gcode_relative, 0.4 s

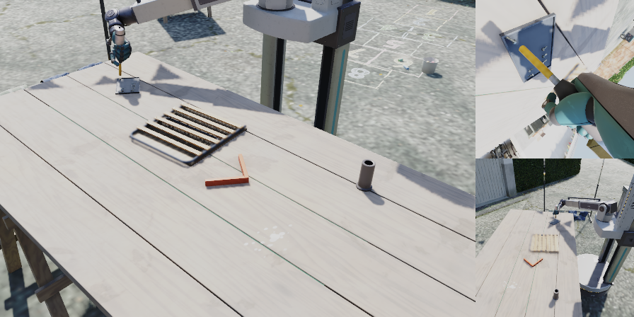R 618 -371 120, 91 37 -20, -42 80 -43, 0, tips 36 65 102, 19 32 74, 6 29 74, -8 26 69, -21 27 70. Base. Camera 1573 1208 853, -61 -56 -56, -68 73 1

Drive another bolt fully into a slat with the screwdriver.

G91 G1 X-7.6 Y25.7 Z-10.6 A-15.1 B1.0 C3.2 S0.0
